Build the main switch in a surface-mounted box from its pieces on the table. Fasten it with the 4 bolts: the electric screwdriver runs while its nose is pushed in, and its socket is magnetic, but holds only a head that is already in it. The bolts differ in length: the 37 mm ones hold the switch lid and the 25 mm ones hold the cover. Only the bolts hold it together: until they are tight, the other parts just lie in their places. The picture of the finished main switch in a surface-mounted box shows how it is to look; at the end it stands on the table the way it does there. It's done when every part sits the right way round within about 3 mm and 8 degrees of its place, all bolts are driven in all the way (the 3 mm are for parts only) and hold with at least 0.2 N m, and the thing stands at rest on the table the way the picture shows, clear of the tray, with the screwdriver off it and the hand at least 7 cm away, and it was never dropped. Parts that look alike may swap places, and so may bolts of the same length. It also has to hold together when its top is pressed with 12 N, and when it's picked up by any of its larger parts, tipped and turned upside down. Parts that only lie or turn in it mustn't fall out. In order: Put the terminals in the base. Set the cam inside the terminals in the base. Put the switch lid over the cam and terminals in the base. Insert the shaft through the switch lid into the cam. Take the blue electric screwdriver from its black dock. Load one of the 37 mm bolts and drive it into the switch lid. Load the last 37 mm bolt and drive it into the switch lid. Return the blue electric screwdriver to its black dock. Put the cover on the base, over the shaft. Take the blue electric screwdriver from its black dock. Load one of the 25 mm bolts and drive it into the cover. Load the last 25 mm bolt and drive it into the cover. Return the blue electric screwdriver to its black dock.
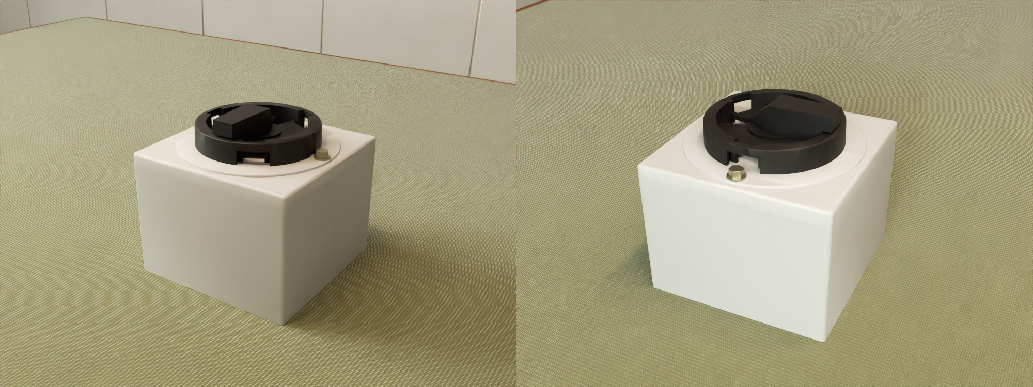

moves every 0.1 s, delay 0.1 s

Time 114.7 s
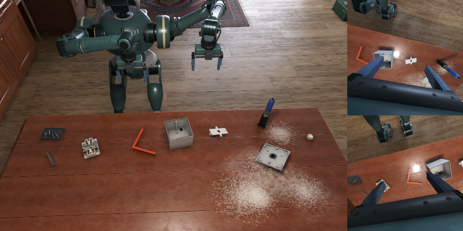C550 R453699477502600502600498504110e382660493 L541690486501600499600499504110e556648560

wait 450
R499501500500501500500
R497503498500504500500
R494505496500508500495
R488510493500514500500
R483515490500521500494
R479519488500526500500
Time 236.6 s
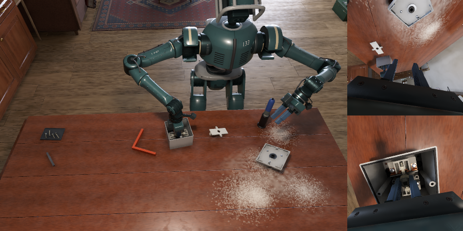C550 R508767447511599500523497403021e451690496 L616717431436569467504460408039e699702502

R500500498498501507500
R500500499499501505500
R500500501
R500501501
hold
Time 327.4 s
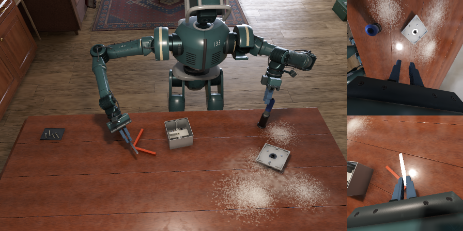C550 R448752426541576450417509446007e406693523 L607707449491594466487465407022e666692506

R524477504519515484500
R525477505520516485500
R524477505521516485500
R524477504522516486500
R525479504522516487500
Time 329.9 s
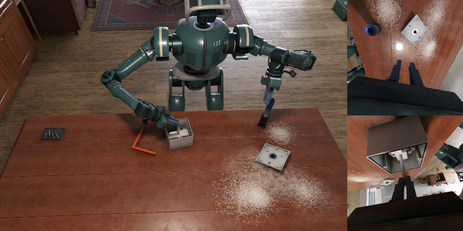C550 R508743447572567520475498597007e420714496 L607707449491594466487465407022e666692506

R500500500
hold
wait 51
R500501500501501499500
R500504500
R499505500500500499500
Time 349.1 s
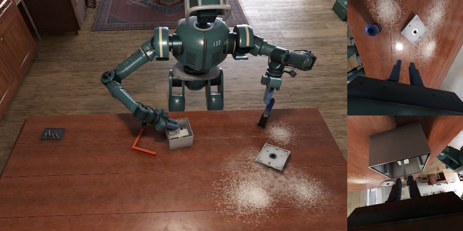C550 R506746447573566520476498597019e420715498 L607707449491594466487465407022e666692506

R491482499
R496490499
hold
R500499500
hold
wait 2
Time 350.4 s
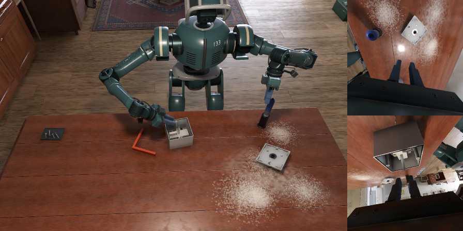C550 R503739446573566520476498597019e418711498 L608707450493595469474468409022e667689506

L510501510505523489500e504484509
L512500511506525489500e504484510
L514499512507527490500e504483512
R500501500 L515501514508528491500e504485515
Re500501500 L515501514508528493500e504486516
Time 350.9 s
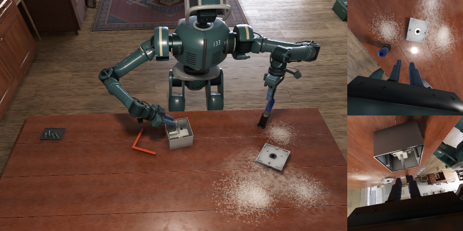C550 R503739446573566520476498597019e418711498 L614707457501598480432486428022e669681511

L514500514508527495500e504489516
L514501515508526497500e504490516
L512502514507524499500e504494515
L510502513507522500500e503494513
L508502512506519500500
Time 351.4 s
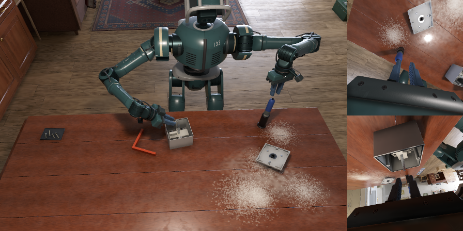C550 R503739446573566520476498597019e418711498 L622708465502600493405500470022e671675520

L506501509504515501500e502498509
L504501506503511502500
L502501505502508501500
hold
hold
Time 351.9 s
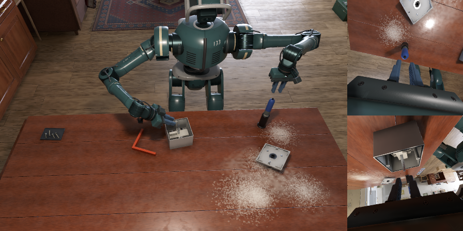C550 R503739446573566520476498597019e418710498 L625709470499600501400499496022e672674524

hold
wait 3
L501500500500500500507
L501504500
L500510500500500500520
L500516500
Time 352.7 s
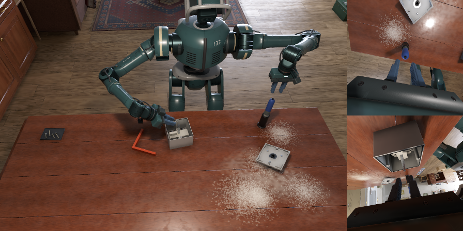C550 R503739446573566520476498597019e418710498 L625710470500600501400500497033e672675525

L500519500500500501512
L500518500
L500514500500500500500
L500508500
L500503500
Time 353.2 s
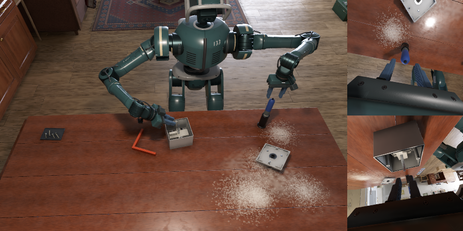C550 R503739446573566520476498597019e418710498 L625719470499600501400499497050e673678526

hold
hold
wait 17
L500504500
L500509500
L500514500
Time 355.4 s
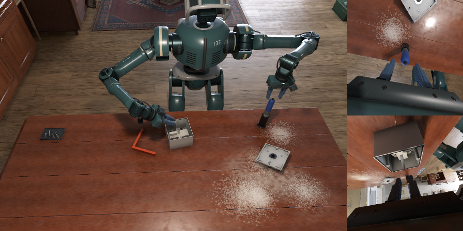C550 R503739446573566520476498597019e418710498 L625720470499600501400499497050e673678526

L500517500
L500518500
L500518500
L499518500
L499518501
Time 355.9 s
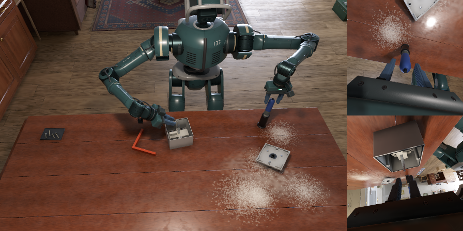C550 R503739446573566520476498597019e418710498 L625730470499600501400499497050e673680527

L500517501
L501516500500500500500
L500515500
L500512499
L500507500
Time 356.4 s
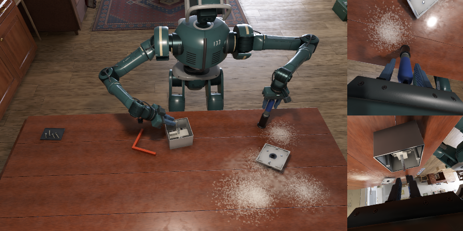C550 R503739446573566520476498597019e418710498 L625739470499600502400499497050e673682527

hold
hold
L500500500500500500460
L500500500500500500460
L500500500500500500460
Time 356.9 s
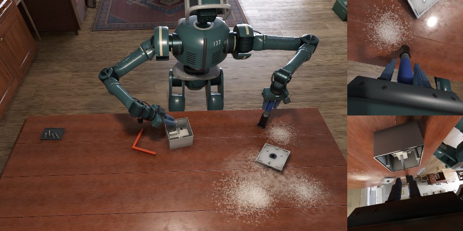C550 R503739446573566520476498597019e418710498 L625740470499600501400499497043e673682527

L500500500500500500461
hold
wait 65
R500497500 L500498500
R500492500 L500493500
R500488500 L500485500
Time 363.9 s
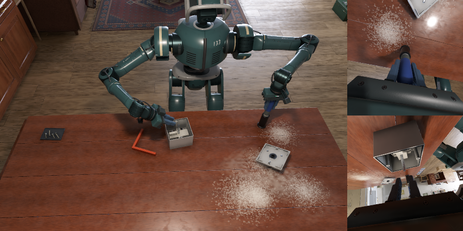C550 R503739446573566520476498597019e418710498 L625740470499600501400499497029e673682527

R500487500 L500475499
R500490500 L500467499
L500464500
L499464500
R500500500 L499464500
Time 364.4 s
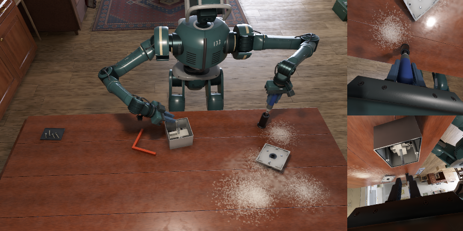C550 R503733446573566520476498597019e418709497 L625726470499600501400499497029e673680527

L500465501
L500466501
L500471500
L500480499
L500489499
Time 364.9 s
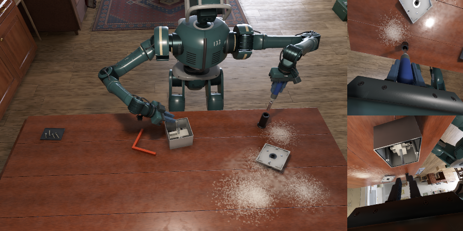C550 R503733446573566520476498597019e418709497 L625707470499600501400499497029e672676524

hold
hold
hold
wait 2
B500499500
B500497500
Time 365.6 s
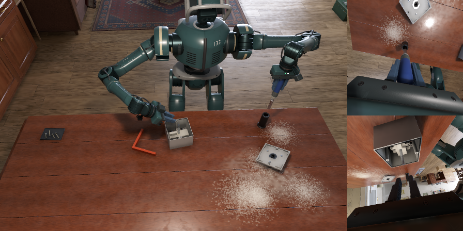C550 R503733446573566520476498597019e418709497 L625705470499600501400499497029e672675523

B500494500
B500490500
B500486500
B500483500
B500480500
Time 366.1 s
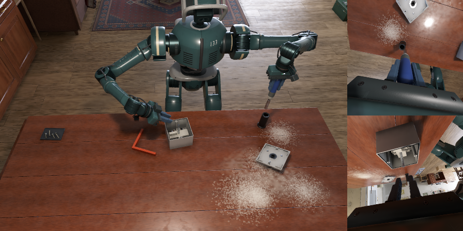C550 R498733446573566520476498597019e414709497 L620705470499600501400499497029e667675523

B501478500
B501475500
B500472500
B500470500
B500468500
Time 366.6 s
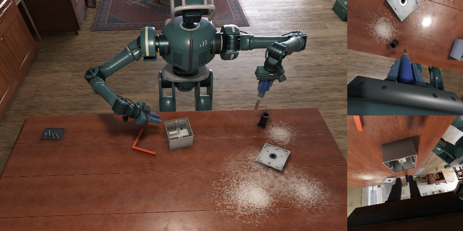C550 R484734445573566520476498597019e401709496 L606705469499600501400499497029e654675522

R500500500 L500499500 B501466500
B501464500
B500463500
B500463500
B501462500
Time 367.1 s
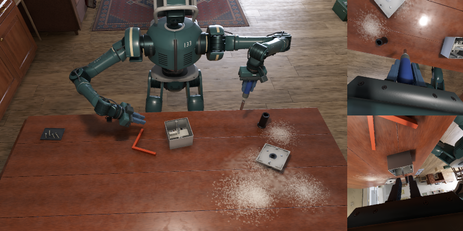C550 R465734444573566520476498597019e382709495 L587705468499600501400499497029e635675521

B501461500
B500461500
B500462500
B500463500
B501464500
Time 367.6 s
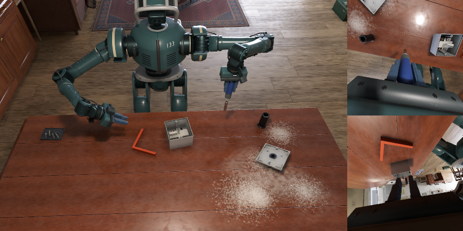C550 R443733443573566520476498597019e360709494 L566705467499600501400499497029e614675520

B501465500
B500467500
B500469500
B500470500
B501473500
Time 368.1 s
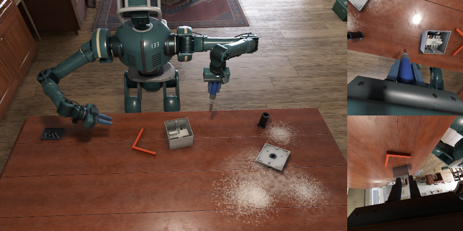C550 R425733442573566520476498597019e341709493 L547705466499600501400499497029e595675519

B501475500
B500478500
B500481500
B500485500
B500488500
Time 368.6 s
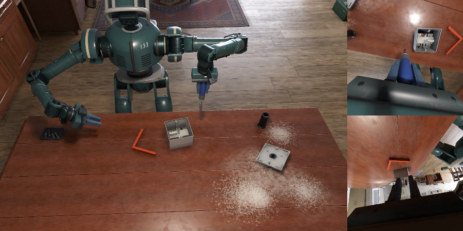C550 R412733441573566520476498597019e328709492 L535705465499600501400499497029e582675518

B500491500
B500494500
hold
hold
hold
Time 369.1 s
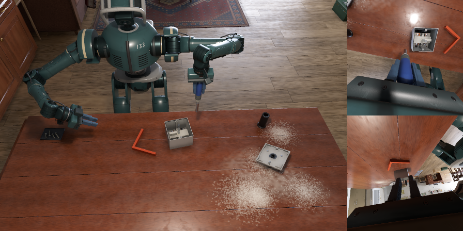C550 R409733441573566520476498597019e324709492 L531705465499600501400499497029e578675518

hold
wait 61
R499500500
R495502501497498501500
R489504503494495503500
R479508505490491505500
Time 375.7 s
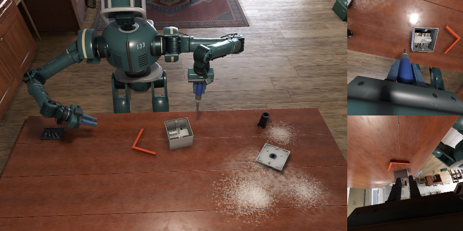C550 R408734441571567519473500596019e324708492 L531705465499600501400499497029e578675518

R469511507485487506503
R462514509482483508500
R457515510480481510496
R456515510481479510500
R455515510482478511494
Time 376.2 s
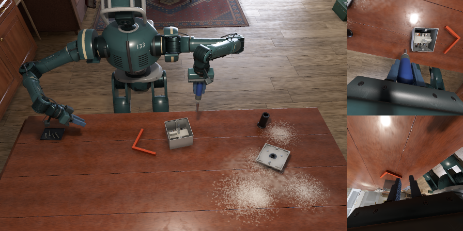C550 R388741445556582515445523581018e318703501 L531705465499600501400499497029e578675518

R455515510483477511500
R455515510485476511500
R455515510486476511500
R455515510487476512500
R456515511488475512503
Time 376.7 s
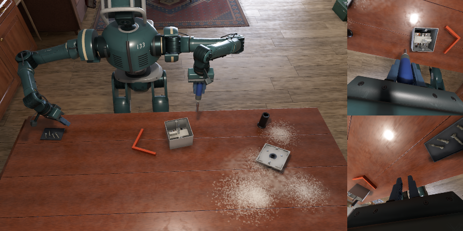C550 R363750451532594508412527540016e313695513 L531705465499600501400499497029e578675518

R456515511490474512497
R455514510491474513500
R456514509492474513500
R459517510494476512500
R464520509496479511500
